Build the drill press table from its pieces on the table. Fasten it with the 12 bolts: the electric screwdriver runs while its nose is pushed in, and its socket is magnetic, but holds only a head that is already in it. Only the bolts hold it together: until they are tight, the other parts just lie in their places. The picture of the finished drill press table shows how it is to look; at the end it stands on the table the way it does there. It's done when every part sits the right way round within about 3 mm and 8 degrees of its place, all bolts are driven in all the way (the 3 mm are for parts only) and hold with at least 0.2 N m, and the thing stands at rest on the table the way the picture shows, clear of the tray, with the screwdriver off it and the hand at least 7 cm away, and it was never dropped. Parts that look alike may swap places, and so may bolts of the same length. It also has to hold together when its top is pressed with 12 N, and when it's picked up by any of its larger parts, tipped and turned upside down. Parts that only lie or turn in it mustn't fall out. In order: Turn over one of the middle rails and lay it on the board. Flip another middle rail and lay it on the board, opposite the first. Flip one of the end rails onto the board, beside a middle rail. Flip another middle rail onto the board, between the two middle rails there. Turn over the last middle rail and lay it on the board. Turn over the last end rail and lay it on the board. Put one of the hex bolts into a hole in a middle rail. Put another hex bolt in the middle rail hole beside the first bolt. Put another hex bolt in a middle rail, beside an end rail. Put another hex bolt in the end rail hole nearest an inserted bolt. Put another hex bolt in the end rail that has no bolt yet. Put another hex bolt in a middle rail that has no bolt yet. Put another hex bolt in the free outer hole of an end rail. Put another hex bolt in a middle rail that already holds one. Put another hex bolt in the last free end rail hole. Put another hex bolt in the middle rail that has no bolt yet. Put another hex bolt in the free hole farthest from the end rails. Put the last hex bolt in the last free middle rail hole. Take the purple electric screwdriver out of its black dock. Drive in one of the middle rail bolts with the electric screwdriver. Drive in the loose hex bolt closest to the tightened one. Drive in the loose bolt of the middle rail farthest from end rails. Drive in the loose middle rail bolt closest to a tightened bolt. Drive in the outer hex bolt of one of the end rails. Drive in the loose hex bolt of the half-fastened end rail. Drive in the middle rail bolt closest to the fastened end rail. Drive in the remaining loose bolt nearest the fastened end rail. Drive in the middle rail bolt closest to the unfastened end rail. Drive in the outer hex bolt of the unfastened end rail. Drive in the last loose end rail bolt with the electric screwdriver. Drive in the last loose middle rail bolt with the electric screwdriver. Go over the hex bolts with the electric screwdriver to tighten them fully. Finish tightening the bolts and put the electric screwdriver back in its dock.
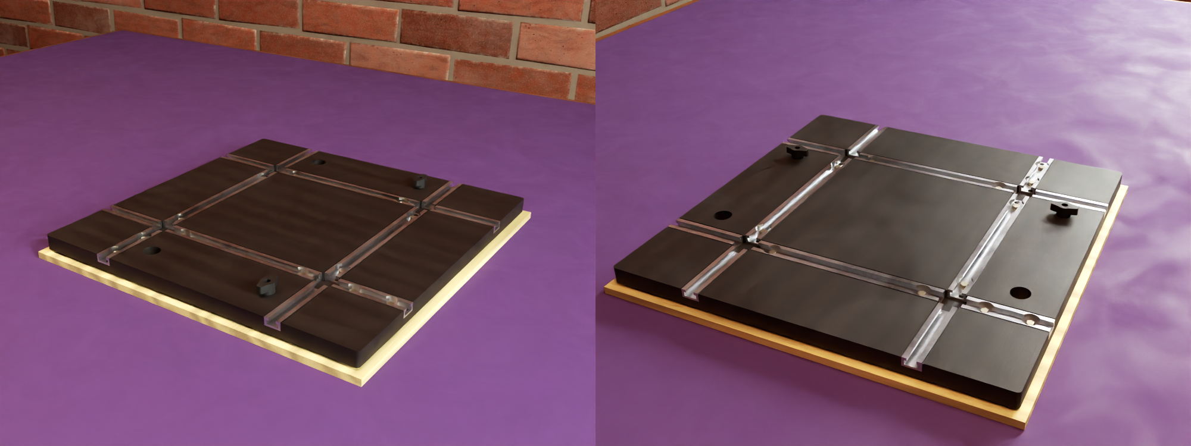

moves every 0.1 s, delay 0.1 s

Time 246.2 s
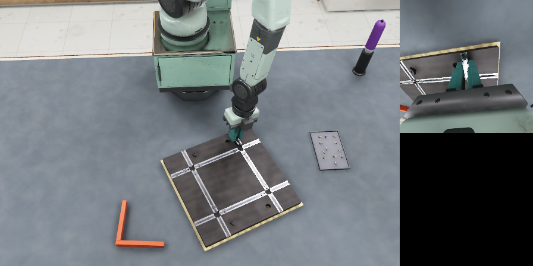C554 R527758437490599496590511543013e537618449

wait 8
R500501500
R500502500
R500502500
R500502500
R499503499
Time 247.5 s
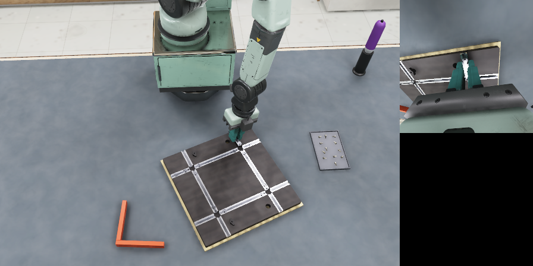C554 R527758437490599496590511543013e537619448

hold
R500501500
R501501501
R501501501500500499500
